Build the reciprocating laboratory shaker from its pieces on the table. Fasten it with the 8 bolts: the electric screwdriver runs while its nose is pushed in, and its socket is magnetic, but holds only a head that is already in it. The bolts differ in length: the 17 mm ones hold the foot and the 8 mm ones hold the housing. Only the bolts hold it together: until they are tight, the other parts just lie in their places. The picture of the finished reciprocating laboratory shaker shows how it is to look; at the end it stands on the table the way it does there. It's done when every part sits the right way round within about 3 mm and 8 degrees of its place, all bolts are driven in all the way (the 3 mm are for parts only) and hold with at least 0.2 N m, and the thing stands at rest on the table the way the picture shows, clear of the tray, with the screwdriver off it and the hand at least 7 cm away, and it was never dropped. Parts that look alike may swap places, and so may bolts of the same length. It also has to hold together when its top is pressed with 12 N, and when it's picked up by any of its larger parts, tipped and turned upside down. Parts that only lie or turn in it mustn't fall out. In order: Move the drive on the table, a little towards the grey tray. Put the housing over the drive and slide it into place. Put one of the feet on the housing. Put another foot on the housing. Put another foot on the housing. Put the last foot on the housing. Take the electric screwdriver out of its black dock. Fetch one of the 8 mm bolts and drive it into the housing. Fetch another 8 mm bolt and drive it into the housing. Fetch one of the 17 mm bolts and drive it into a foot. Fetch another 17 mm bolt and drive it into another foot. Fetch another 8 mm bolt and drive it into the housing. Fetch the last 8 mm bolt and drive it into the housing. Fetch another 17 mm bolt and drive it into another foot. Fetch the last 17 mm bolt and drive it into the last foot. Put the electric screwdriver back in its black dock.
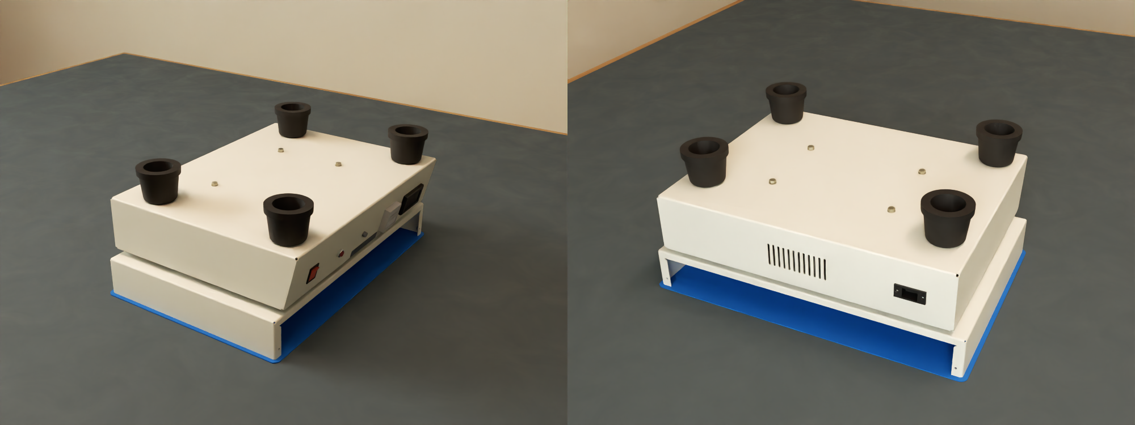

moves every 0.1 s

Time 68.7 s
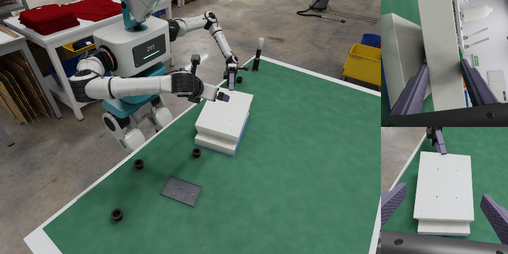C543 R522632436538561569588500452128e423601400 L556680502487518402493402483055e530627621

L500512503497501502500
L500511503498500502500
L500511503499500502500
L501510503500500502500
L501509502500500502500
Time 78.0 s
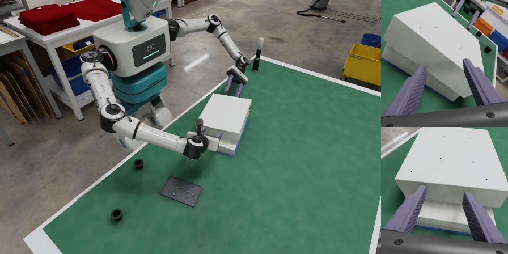C543 R527688440534547581593499462064e435634403 L557688510466528410422439511064e535629615

R502516501502501501500 L501503500498512471500
R501508501 L501504501498512471500
L501504501498512472500
L500504500498511475500
L499505500498509479500
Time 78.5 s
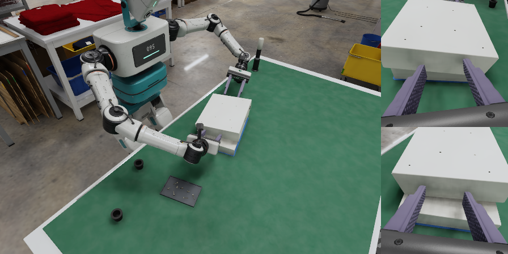C543 R528691440534547582592500462064e436637404 L558690511465543417406486532064e535628615

L499504500499507484500
L499503501500505489500
L499502501
L499501500500501499500
hold
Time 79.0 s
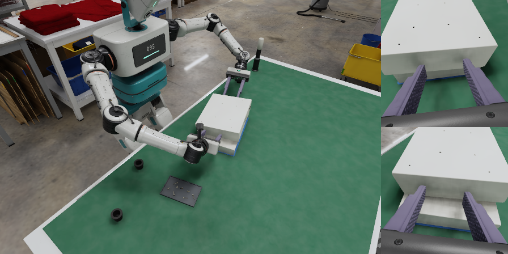C543 R528691440534547581592500462064e436637404 L557691511466547419408500538064e534627616

hold
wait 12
R501500503 L499499498
R503501507 L497499493
R504501509 L497499491
R504500508 L498499492
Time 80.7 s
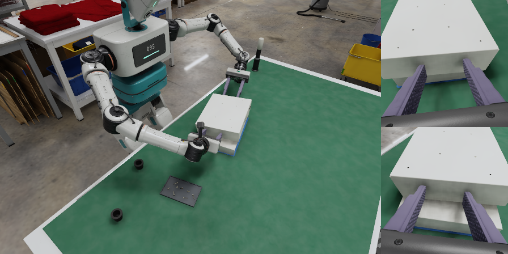C543 R529692442534547581592500462064e436638405 L556691508466547419408499538064e535628615

R503499506 L498499494
L498500496
R501498505502500501500 L497498496500500501500
R501494505503500504500 L497495496501500504500
R501492505503500505500 L497492495501500506500
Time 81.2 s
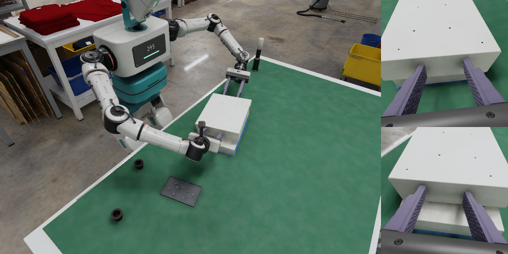C543 R529691443533547582592503461064e437637405 L556691508465548419407497538064e535628615

R502491505503500504500 L497491495501500505500e504496495
R500493502502500503500 L496493492
R498495498 L495496487
R496497494502501500500 L494498484499501501500
R496496493 L494497483
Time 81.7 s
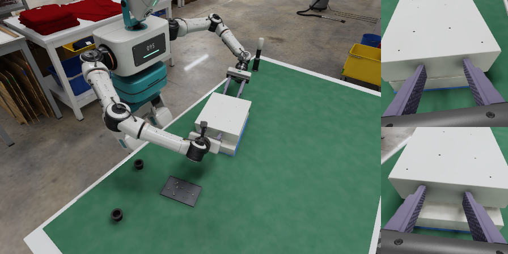C543 R528689440531548582592508461064e438636405 L555689504463548420408492538064e537627612

R497498495 L494498485
R499500499 L495499489
R500502503 L496502493
R501503505 L497504495
R502503506 L497504496
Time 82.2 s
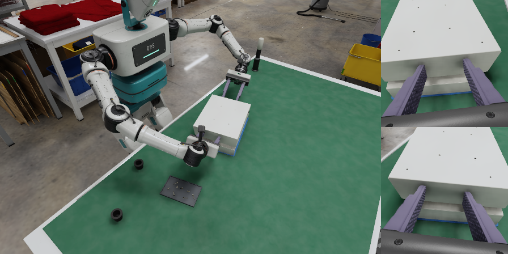C543 R526691437531547582591508460064e438637405 L554691501462548421408492539064e538628610

hold
hold
hold
R502498506501500500500
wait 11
R501499505 L498499496
R501500504 L498499497
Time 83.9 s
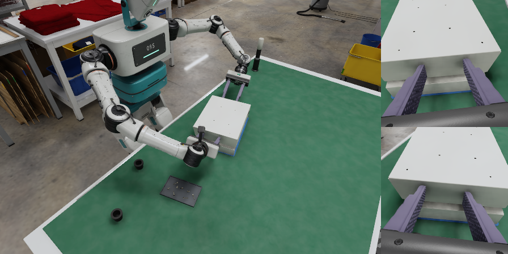C543 R526692437532547582592508460064e438637406 L554691501462548420408492539064e538628610

R501500503 L498500499
R500500501 L499500500
R499500498 L500500502
R497500495 L502500505
R497500494 L503500507
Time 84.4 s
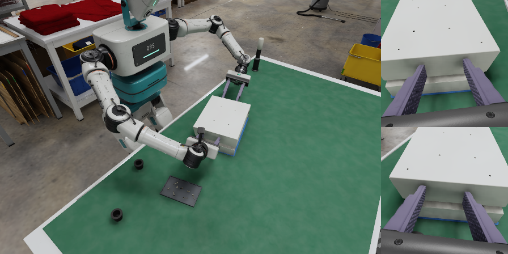C543 R526692436532547583592508461064e438638406 L554691502462547420408492539064e538629610

R498500496 L502500505
hold
hold
L500500500500501500500
hold
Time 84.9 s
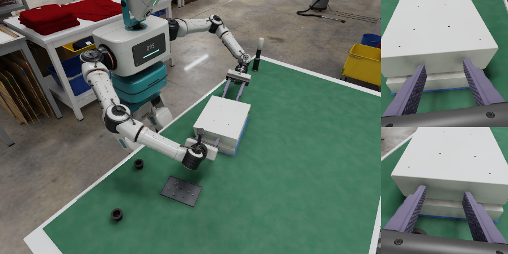C543 R525692435531546583592508461064e438638406 L554691504462547420408492539064e538628611

L500499499500500500500
hold
L500500500
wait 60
R500500499 L500500501
R499499497 L501498503
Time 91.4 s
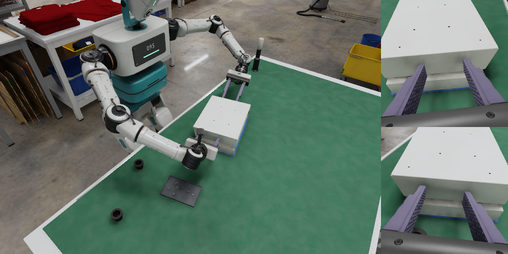C543 R525692435532547583592508461064e438638406 L554691503462547420408492539064e538628611

R496497494500501500500 L500494505501500500500
R490496488499501500500 L496488507502501499500
R483497482497502500500 L490482508503502498500
R475499476496503500500 L482476506506502497500
R468501470495504500500 L475471503508503497500
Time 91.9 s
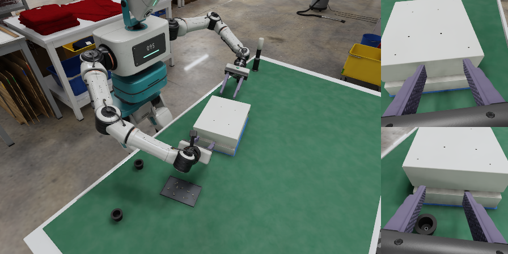C543 R518691427534550580590507457064e429635401 L550683507462552424409492540064e534624616

R463503468495504501500 L471469496510503496500
R462504467494504501500 L470471488511503496500
R461504467494505502500e463487491 L471474479512503495500
R461504466493505502500 L473478471512503495500
R461503466493505502500 L477483465512502495500
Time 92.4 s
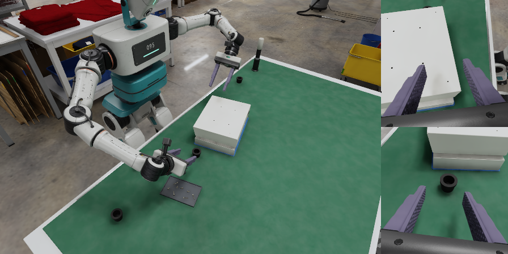C543 R497692408541560569585502448064e407629395 L534668498464570439410492543064e538619612

R460503467493505503500 L480489461512502495500
R461502466493504504500 L482494457510501495500e526484443
R461501465493504504500 L484498455509501495500
R461501465493505505500 L486503454508501495500
R460502464493505506500 L487508454507500495500e508487438
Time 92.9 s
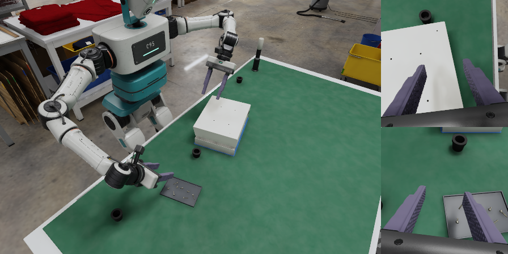C543 R475694389542571556580500440064e390624395 L525666474470584456411492545064e551612579

R460501464492505506500 L488511455506500495500
R460500464492505506500 L489513455506501495500
R461500464492505507500 L489516456504501495500
R461502463491506508500 L489520457503500495500
R461503464491506509500 L489523459503500496500
